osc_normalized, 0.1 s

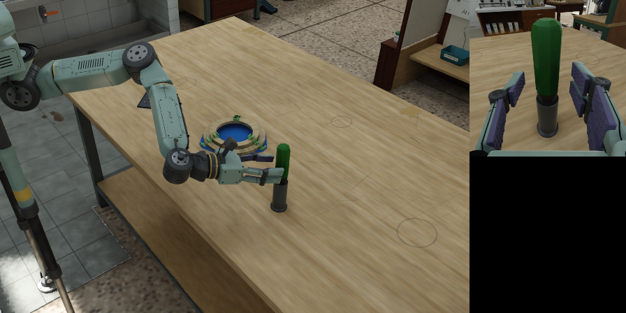R 617 -647 152, 89 -41 -21, -42 -91 -1, 60. Base. Camera -43 -1311 927, 49 61 -62, 78 -63 0

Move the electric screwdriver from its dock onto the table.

[0.033, -0.012, 0.001, 0.000, 0.000, 0.000, 0.01, 0.000, 0.000, 0.000]
